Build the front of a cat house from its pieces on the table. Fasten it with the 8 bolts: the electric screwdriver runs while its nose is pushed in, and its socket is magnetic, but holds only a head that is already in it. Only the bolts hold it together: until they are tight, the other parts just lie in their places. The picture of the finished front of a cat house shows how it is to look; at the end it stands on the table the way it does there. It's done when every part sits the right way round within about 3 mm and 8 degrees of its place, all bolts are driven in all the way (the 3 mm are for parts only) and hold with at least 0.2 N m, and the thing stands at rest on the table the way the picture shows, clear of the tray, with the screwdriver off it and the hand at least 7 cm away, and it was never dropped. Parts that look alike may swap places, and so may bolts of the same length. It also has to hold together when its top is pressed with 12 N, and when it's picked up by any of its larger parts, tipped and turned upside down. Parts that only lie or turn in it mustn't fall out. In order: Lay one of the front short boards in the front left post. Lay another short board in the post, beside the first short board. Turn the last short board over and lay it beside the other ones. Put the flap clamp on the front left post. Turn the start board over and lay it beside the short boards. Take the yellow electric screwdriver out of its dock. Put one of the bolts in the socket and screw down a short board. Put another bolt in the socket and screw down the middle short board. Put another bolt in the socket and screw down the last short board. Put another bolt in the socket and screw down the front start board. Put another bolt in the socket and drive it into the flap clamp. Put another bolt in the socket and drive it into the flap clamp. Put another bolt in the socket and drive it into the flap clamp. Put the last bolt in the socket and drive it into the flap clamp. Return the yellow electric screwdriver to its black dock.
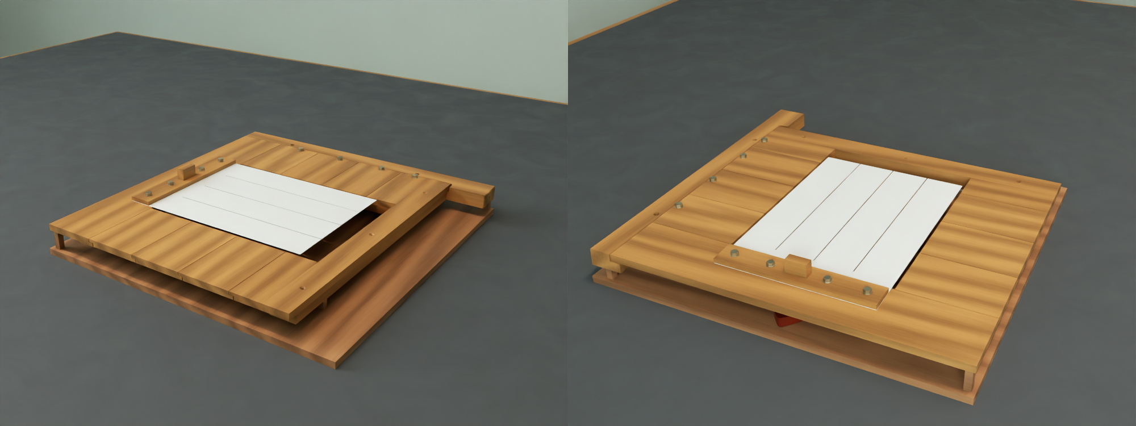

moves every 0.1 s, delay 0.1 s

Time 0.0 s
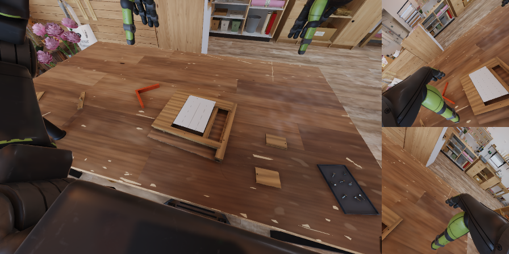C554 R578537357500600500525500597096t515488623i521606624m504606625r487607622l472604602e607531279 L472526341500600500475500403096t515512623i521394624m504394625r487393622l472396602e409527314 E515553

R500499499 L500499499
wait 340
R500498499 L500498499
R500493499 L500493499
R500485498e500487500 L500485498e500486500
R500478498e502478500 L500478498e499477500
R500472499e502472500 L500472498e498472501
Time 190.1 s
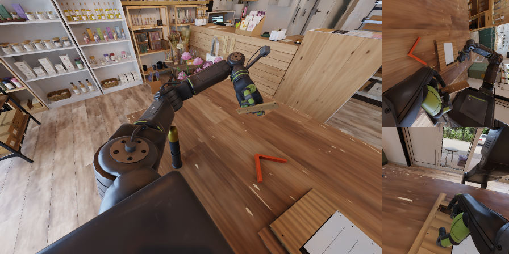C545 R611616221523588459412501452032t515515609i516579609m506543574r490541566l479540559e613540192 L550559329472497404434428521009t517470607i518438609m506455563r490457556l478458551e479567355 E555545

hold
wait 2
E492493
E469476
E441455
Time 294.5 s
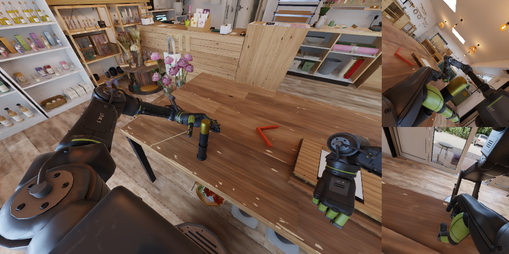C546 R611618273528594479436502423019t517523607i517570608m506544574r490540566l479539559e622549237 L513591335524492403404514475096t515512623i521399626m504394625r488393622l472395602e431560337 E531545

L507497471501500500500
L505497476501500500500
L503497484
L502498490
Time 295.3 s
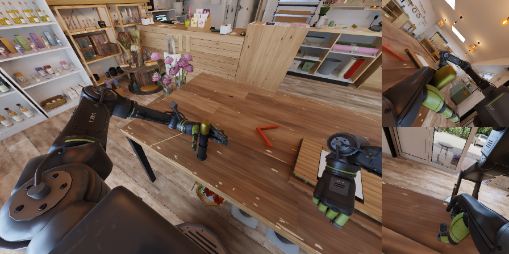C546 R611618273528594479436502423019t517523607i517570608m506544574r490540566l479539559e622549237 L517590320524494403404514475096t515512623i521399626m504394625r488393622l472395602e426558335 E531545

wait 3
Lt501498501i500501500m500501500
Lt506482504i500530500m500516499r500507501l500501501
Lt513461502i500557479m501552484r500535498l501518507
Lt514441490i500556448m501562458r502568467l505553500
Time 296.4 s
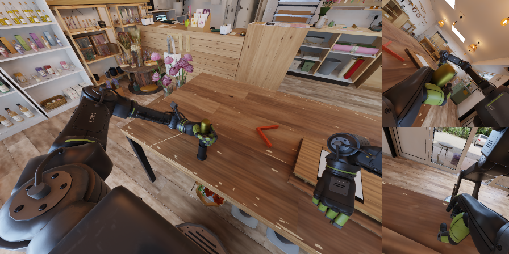C546 R611618273528594479436502423019t517523607i517570608m506544574r490540566l479539559e622549237 L517590320524493403404514475000t533444610i520461577m505460578r490465576l479465577e426558335 E531545

Lt501491491i500496487m500499485r500496482l500496480
Lt500493492m500498484r500496481l499494480
L500498501t501492493i501495485m500497483r500495480l499493477
L500497501t500492494i501494485m500496482r500493479l499492477
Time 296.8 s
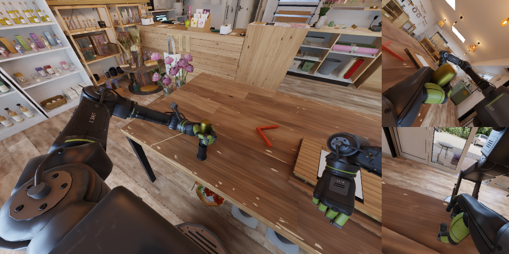C546 R611618273528594479436502423019t517523607i517570608m506544574r490540566l479539559e622549237 L517590320524493403404514475000t534439603i520462576m505462576r490466574l478466572e426558335 E531545

L499493501t501491494i501493483r500492479l500492476
L499488501t500491494m501495481r500491478l499491477
L499481500t500490494i501493483m501494480l499491476
L500475499502500500500t500492496i501493482r500491477
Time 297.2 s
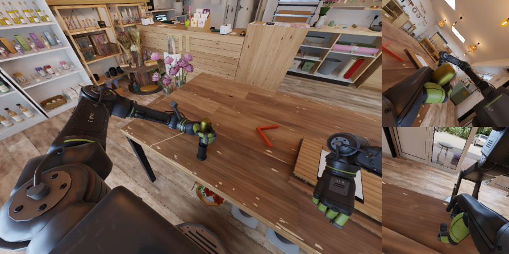C546 R611618273528594479436502423019t517523607i517570608m506544574r490540566l479539559e622549237 L517588320525493403404514475000t534438601i520463575m505462575r491466573l479468571e425557335 E531545

L500470498m500493481r500491479l499490475
L500467498m500493479r500491476l500492476
L500465499t500491496i500493482m500493480r499491478
L500464499r499491476l500492475
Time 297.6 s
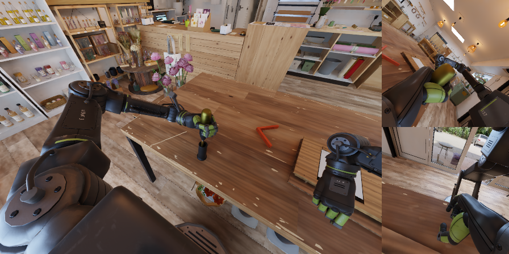C546 R611618273528594479436502423019t517523607i517570608m506544574r490540566l479539559e622549237 L517577320525493403404514475000t535438602i520463575m506463575r491467572l479469571e422553333 E531545

L499467499t499490495i500493482m500493479
L500472499t498490494
L500480499i500493481m500492479r499489476l499490475
L500487499t497490493m500492478
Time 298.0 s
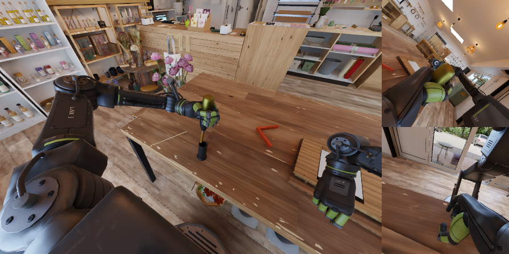C546 R611618273528594479436502423019t517523607i517570608m506544574r490540566l479539559e622549237 L517564320524493403404514475000t536436603i520464574m506464574r491469571l480471570e418548331 E531545

L500492499l499490475
Lt497490493m500492478r500489475
Li501493480m500492477
Lt498490493
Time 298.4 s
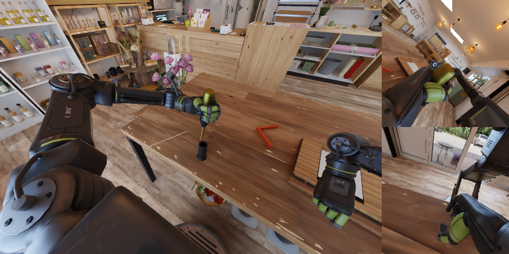C546 R611618273528594479436502423019t517523607i517570608m506544574r490540566l479539559e622549237 L517560320525493403404514475000t535435602i520464573m506465574r491470570l480472569e418547331 E531545

Ll499489475
Lt497489493m499491477r499488476
Li500493480
hold
hold
hold
hold
Li500493479
Ll500489475
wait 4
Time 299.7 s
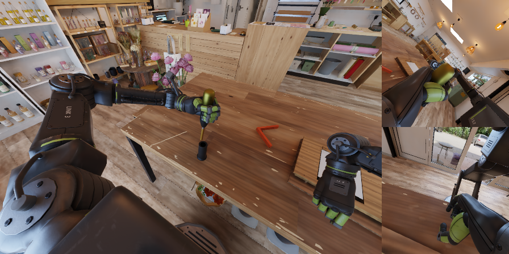C546 R611618273528594479436502423019t517523607i517570608m506544574r490540566l479539559e622549237 L517560320524493403404514475000t535435603i520465573m506466573r491471570l480472568e418547331 E531545

Li501493479
hold
hold
Lt496489493l500489476
hold
Ll499489476
hold
Lm500491477
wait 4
Lr498488476l498489476
hold
hold
Lr499488476
hold
R500494499
R500483499e499487500 Lt497489493m499491477
R500475499 Ll499489476e502496500
R500473499e498480499
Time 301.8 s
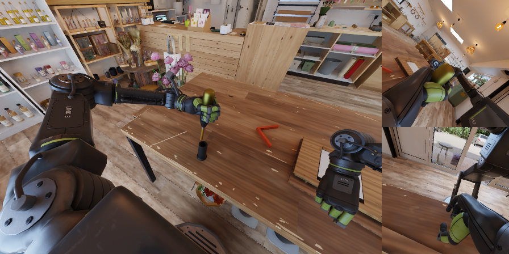C546 R611613273528594480436502423019t517523607i517570608m506544574r490540566l479539559e622546236 L517560320525493403404514475000t535436603i520465573m505466573r491471570l480472568e417547331 E531545

R500478498
hold
R500499499 L500501499501500501500
hold
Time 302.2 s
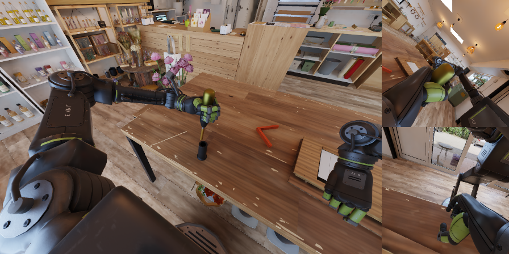C546 R611607273528594480436502423019t517523607i517570608m506544574r490540566l479539559e622541236 L517560320524493403404514475000t535436603i520465573m505466573r491471570l480472568e418545331 E531545

hold
hold
Lt498489492 B500498500
B501493500
B501487500
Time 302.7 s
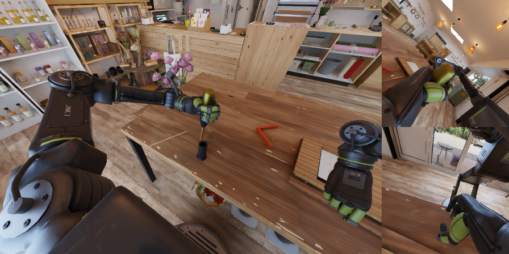C546 R612607273528594479436502423019t517523607i517570608m506544574r490540566l479539559e622541236 L517560320524493403404514475000t535435603i520465573m505466573r491471570l480472568e418545331 E531545

B502480500
Li500493479r500488476 B502473500
Lt498490493m500491477 B503466500
B504460500
